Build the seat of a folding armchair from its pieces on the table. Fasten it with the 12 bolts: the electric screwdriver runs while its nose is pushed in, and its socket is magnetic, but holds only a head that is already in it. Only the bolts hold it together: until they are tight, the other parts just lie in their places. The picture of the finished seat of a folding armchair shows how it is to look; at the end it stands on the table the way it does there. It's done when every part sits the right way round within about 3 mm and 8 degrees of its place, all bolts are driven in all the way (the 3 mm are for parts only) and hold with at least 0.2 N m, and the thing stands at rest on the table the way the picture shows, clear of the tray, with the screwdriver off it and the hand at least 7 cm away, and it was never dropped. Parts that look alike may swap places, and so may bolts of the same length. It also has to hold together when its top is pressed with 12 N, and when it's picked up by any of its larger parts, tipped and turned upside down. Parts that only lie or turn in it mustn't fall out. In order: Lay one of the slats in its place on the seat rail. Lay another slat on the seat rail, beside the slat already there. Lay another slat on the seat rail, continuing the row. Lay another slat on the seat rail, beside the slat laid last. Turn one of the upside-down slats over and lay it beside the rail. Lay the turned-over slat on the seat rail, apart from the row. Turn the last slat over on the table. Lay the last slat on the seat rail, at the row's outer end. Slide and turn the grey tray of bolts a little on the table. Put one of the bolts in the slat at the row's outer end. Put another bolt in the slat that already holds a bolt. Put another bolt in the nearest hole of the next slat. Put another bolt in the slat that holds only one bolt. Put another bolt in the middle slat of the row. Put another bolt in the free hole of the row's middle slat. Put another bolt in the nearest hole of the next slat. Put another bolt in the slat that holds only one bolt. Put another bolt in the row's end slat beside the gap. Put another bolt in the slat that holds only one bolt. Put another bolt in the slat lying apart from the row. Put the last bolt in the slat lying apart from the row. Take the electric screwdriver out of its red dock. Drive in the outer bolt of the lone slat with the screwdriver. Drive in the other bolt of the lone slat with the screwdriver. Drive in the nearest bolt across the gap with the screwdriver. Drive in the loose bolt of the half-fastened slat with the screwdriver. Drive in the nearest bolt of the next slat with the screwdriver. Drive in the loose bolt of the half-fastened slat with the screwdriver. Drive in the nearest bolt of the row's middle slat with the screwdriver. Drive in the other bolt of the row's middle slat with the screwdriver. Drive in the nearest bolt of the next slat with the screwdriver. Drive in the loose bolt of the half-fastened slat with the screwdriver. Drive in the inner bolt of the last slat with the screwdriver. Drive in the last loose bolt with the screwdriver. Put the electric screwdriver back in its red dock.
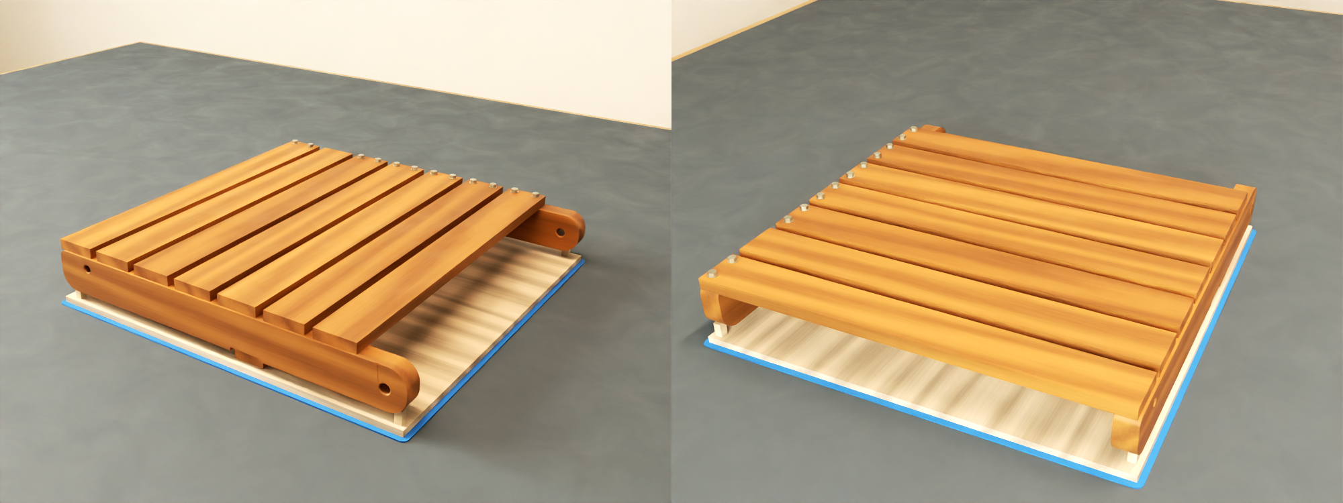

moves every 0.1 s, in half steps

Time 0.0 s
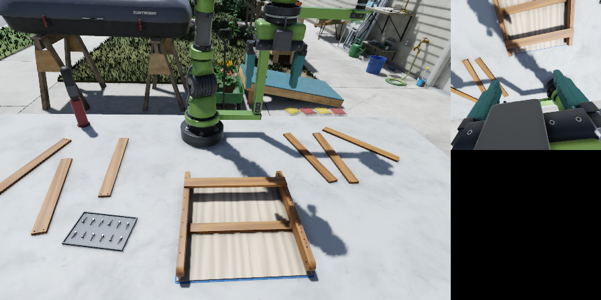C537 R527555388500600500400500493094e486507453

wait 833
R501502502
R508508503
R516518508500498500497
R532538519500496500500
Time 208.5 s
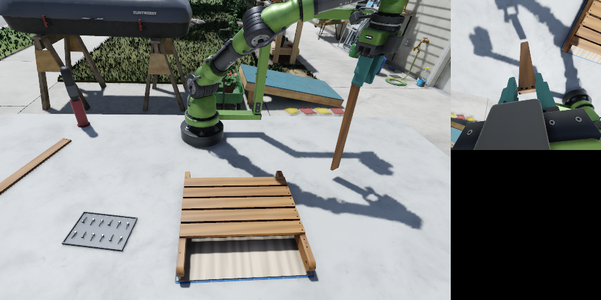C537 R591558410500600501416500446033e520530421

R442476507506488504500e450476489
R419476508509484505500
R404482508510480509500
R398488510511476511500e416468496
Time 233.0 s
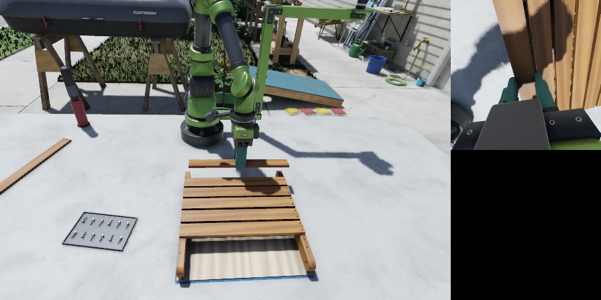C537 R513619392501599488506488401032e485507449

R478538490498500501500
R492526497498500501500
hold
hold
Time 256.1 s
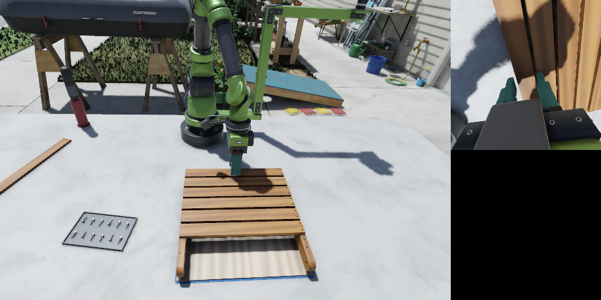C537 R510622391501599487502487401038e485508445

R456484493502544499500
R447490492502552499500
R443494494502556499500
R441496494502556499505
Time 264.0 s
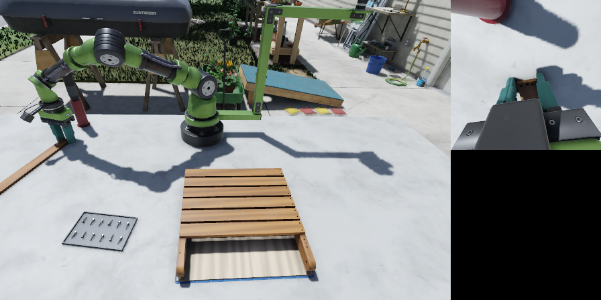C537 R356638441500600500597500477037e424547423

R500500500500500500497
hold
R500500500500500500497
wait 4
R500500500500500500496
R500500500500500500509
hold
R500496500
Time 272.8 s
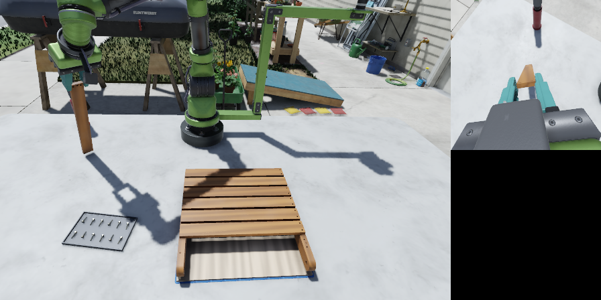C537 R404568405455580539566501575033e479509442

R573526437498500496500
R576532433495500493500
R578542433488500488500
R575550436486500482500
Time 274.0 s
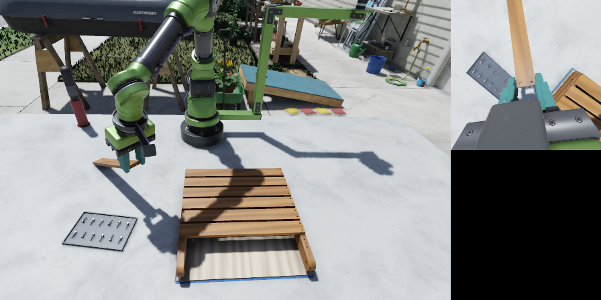C537 R446606369483597515566500575033e486516423

R532594473483500481500
R523590482484500483500
R516582487485500485500
R510570492488500488500
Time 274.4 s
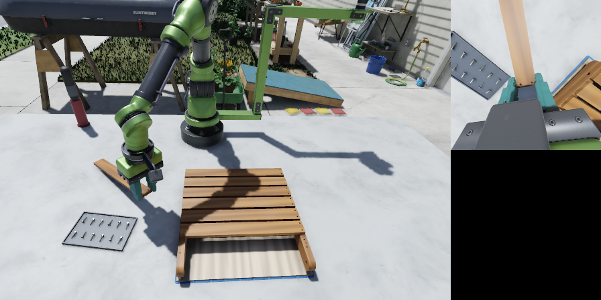C537 R451625365495600504566500575033e483520416

R506556493491500489500
R504542494
R503532497497500497500
R502524499
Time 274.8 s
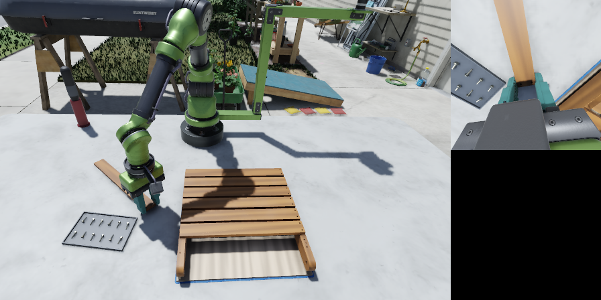C537 R452635364500600500566500575033e480524411

R500518500
R498512501
hold
hold
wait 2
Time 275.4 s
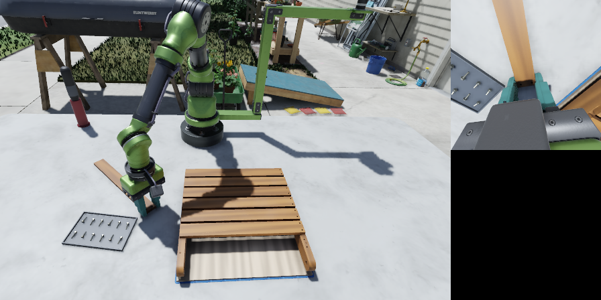C537 R452637364501600500566500575033e480524410

R500506500501500502515
hold
hold
hold
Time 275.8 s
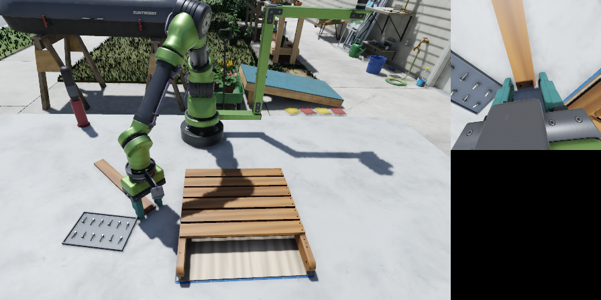C537 R452638364500600500566500575048e480525410

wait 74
R498492501
R498482501
R492480506
R478482516500500500504
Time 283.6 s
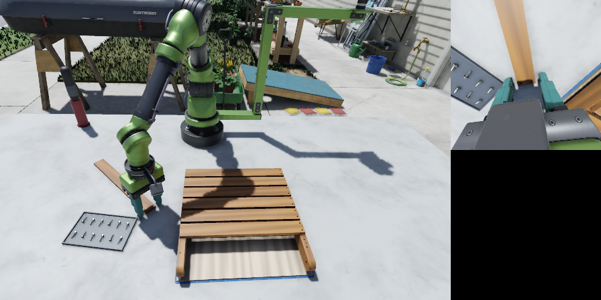C537 R451635364500600500566500575048e480523412

R459484532
R444486547
R431490557
R425496564
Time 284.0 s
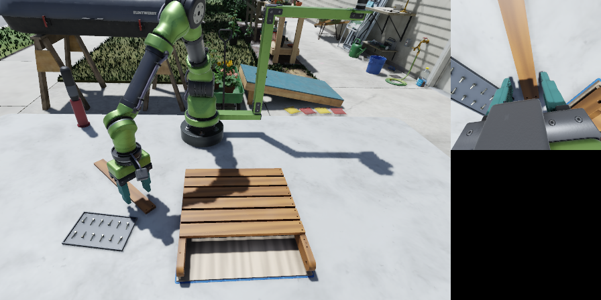C537 R440632373500600500566500575052e475520416

R429498564
R439500560
R456504545
R472506527500502500503
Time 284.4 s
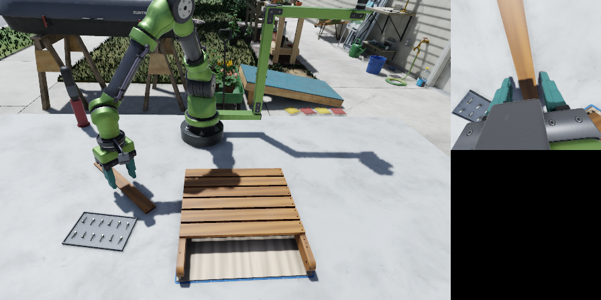C537 R427632385500600499566500575052e468519420

R488506514
hold
R500502500
R500500500500500500495
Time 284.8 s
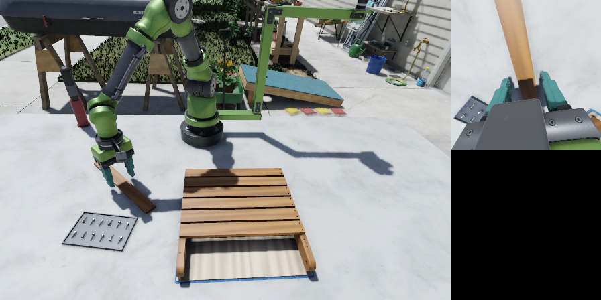C537 R426633387500600500567500574055e467519420

hold
hold
R500500500500500500505
hold
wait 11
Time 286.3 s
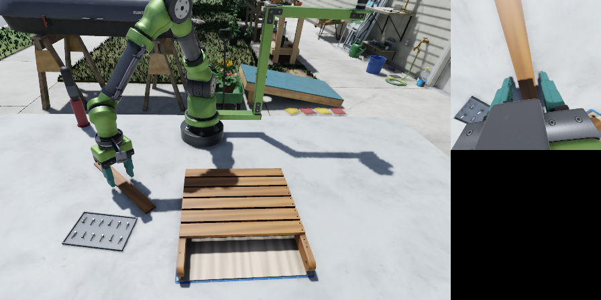C537 R426633387500600499567500574050e467519420

R500504500500500500497
R497510499
R498516501500500500504
R498518501
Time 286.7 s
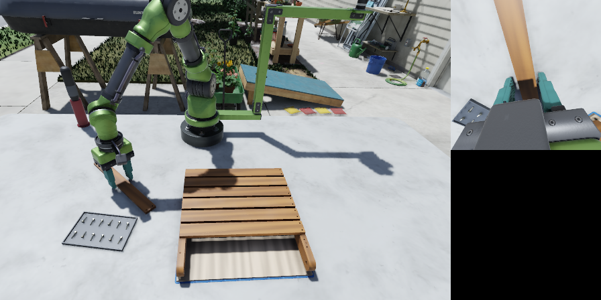C537 R425636387500600499567500574044e466520419

R500516500
R500510500
hold
R500500500
R500498500500500500460
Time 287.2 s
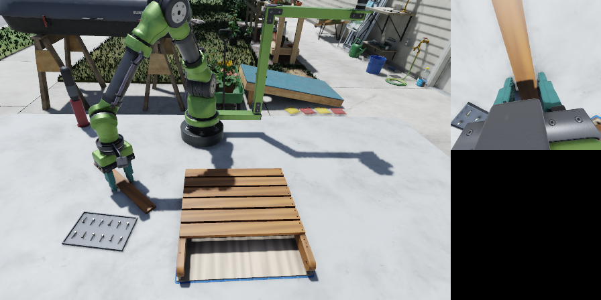C537 R425637387500600500567500574044e466521418

R500498500500500500460
R500500500500500500460
hold
hold
hold
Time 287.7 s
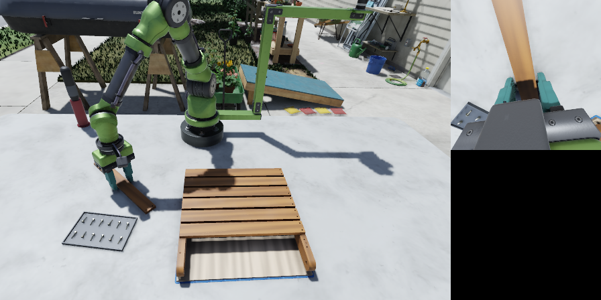C537 R425637387500600500567500574034e466521418

R500500500500500500460
hold
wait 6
R499496498
R501488497
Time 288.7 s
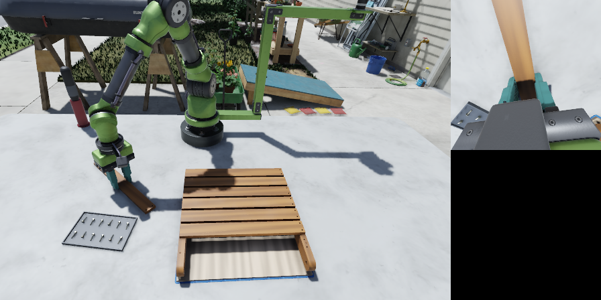C537 R425637387500600500567500574032e466521418

R506474493
R515454485
R528442473500496500500
R544442455502490499500
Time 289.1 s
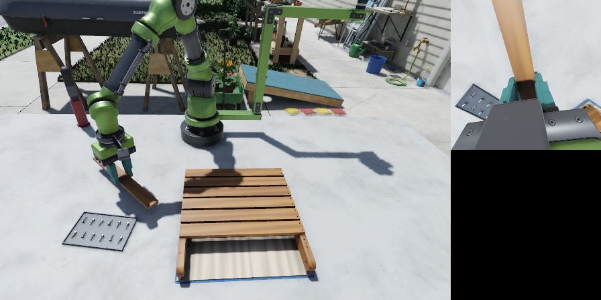C537 R430627383500600499565500576032e470517422

R557448444504484498500
R570456438503480497500
R576464438503478497500
R577472440503478497500
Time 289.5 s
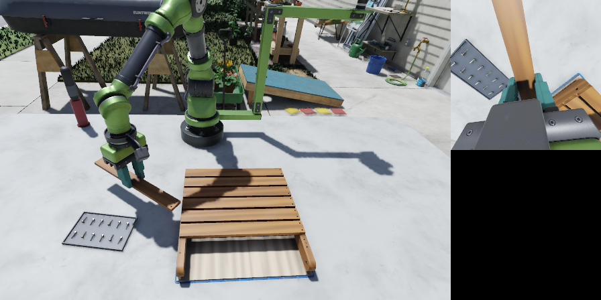C537 R445618369502600502553497585032e477516423

R577480440504476498500
R577484442502476499500
R580486443502476499500
R583488444503476497500
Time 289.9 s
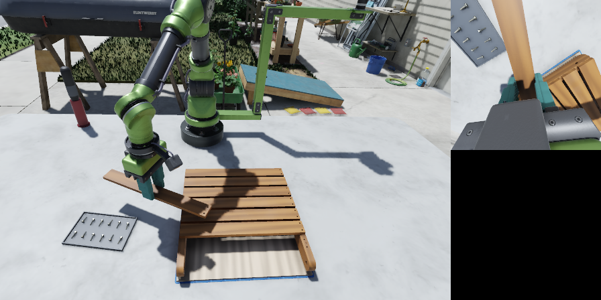C537 R462614357502600505537495593032e482518419

R584490443504474498500
R588496446504474498500
R589498449504476498500
R589502454504476498500
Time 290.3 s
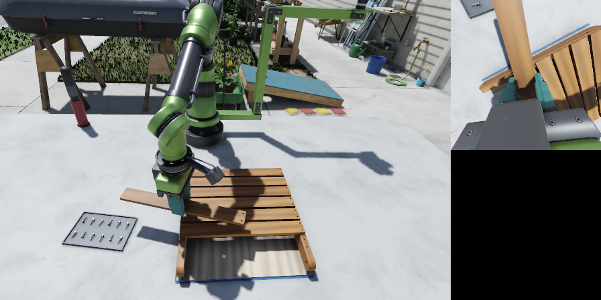C537 R480613346502600508519491598032e488523412

R588504457502476499500
R590508460502476499500
R590510462502478499500
R589514463502480499500
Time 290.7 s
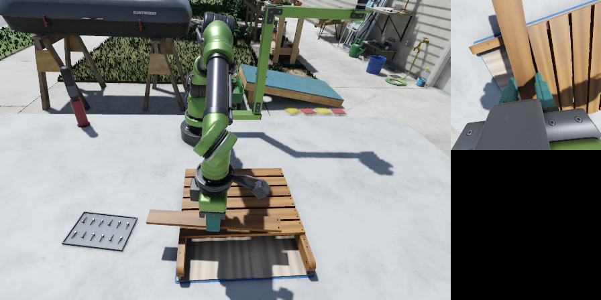C537 R500615337500599511502489599032e495531405

R584518463502482499500
R577526468502486499500
R562532476502492499500
R538530486
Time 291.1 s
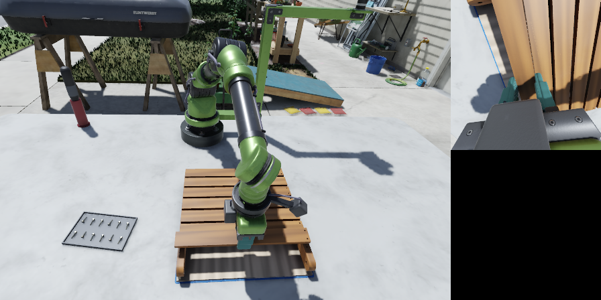C537 R514621331499599513493487599032e502542398

R514522492
R505512496
hold
hold
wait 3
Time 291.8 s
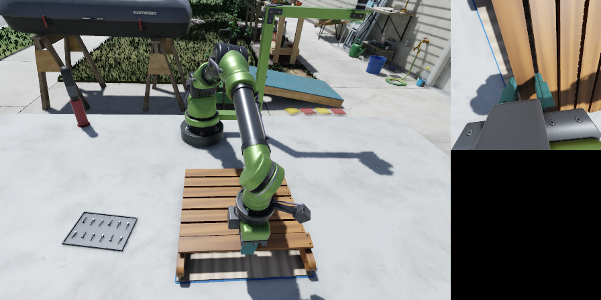C537 R515623330500599512494488599032e502544397

hold
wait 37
R499506503
R497510503
R499512503
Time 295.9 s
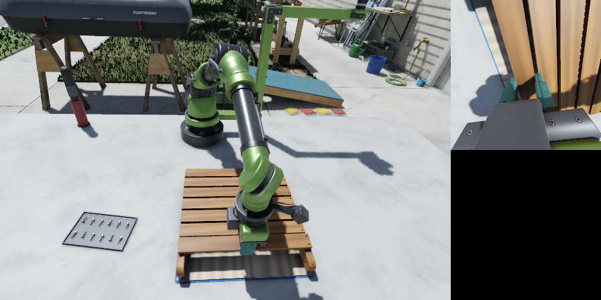C537 R515624331500599512494488599032e502544397

R498508501
hold
hold
R500500500
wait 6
R500500500500500500514
R500500500500500500506
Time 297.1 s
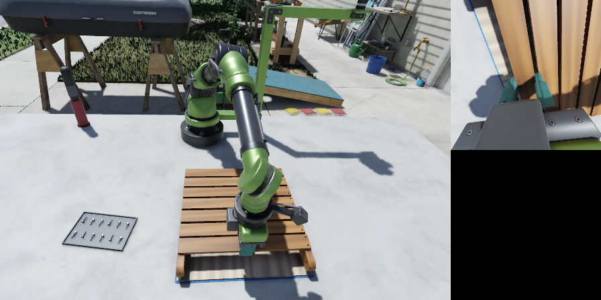C537 R515625331500599512494488599032e503544397

hold
hold
hold
hold
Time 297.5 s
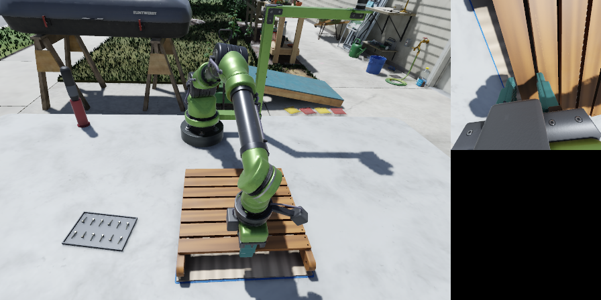C537 R515625331500599512494488599038e503544397

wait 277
R500490500
R496480502
R479472502
R457474505497502499495
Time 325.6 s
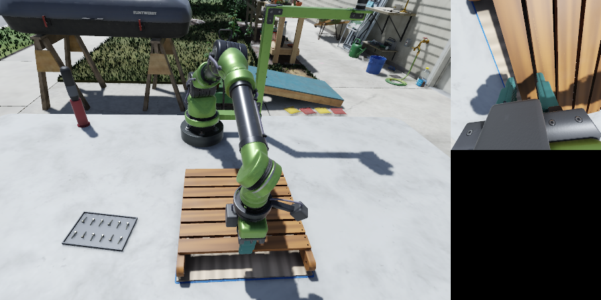C537 R513622331500599512494488599038e502542398

R430480510497504499500
R408488515497506499488
R397496517496506502500
R396500520496504502481
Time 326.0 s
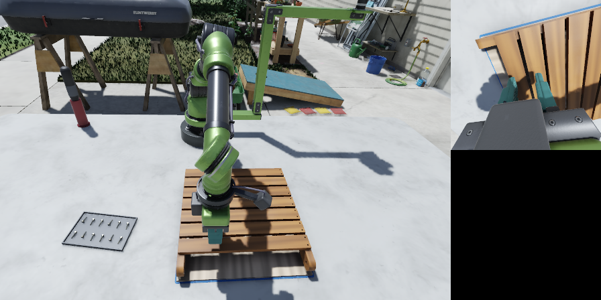C537 R495619334500600509497491600027e494535402

R396502520496504500500
R396504522497506499494
R398506525498506501500
R399508529496506502496
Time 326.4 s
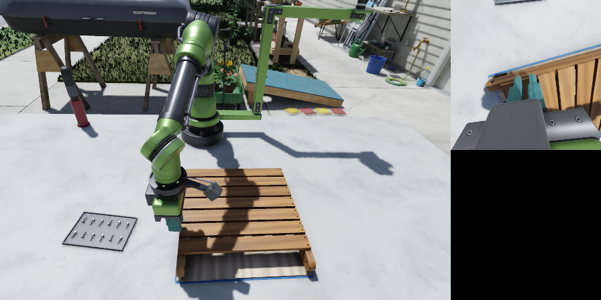C537 R473620339501600507501493600013e485530404

R400508531496506500500
R398510532496504502500
R400514535496504502500
R401518539496506502500
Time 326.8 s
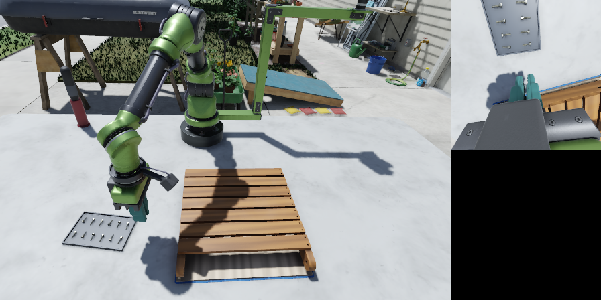C537 R452622346501600504505496600008e476527407

R404522540496506500500
R406526539496506500500
R416534537
R431540533498504501500
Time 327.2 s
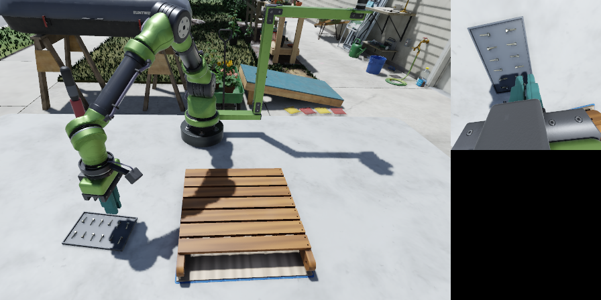C537 R432628354501600501509499600008e467528408

R457538520
R479530511
R494518502
hold
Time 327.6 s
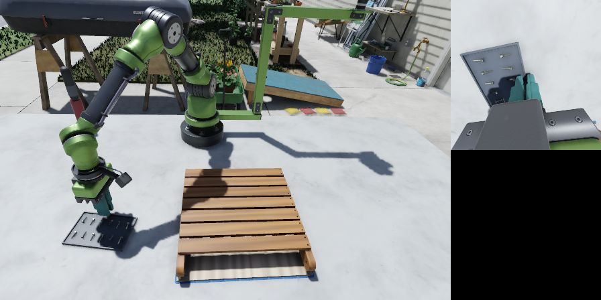C537 R426634357501600500510500600008e463530407

hold
R500498500
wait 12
R500502500
R500506500
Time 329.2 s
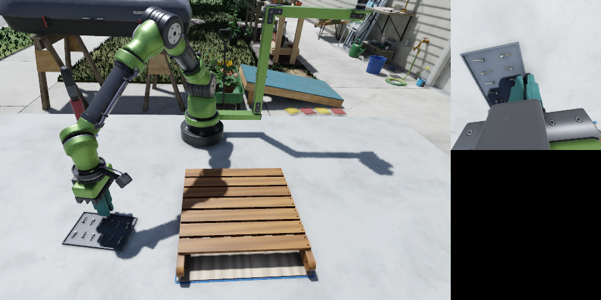C537 R426634357501600500510500600008e463530407

R500512500
R500514500
R500514500
hold
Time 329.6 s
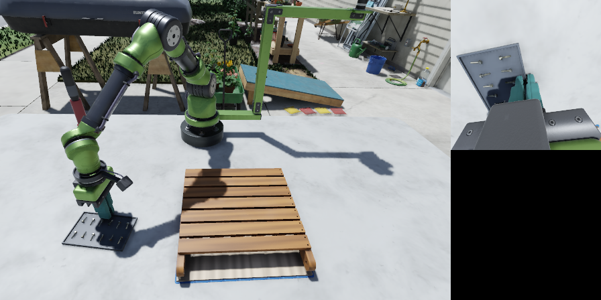C537 R426637357501600500510500600008e463532406

R500504500
hold
R500500500498500501492
hold
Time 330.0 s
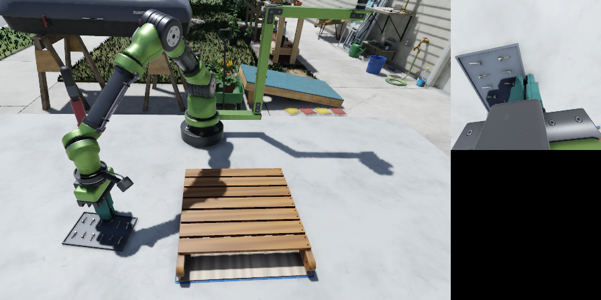C537 R426637357500600499510500599008e463532406

hold
hold
hold
hold
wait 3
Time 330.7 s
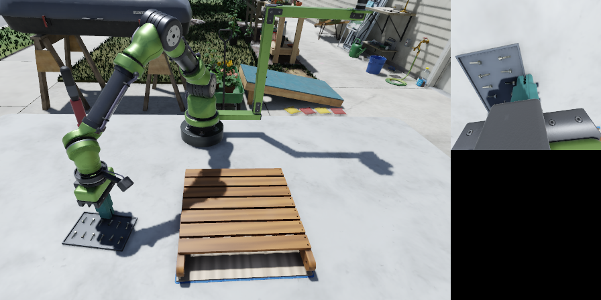C537 R426637357500600499510501600003e463532406

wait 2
R498500501
R499500503500498500500
R497502503500492500500
R495502509502484499500
R494502511502478499500
R494500516500472500500
